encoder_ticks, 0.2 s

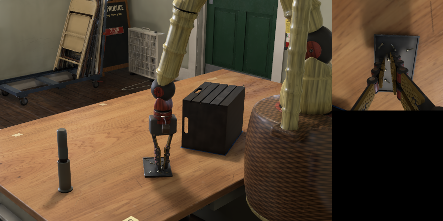R joints -26 23 58 84 1 15 59, 453 205 24, 0 1 -100, 56 83 0, 12. Torso joints 315. Base. Camera -644 1264 778, 67 -66 -34, -70 -72 1
1757,2305,2702,3009,2064,2218,2714,12,315,0,0,2048

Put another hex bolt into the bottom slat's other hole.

1757,2307,2702,3008,2063,2218,2716,0,315,0,0,2048
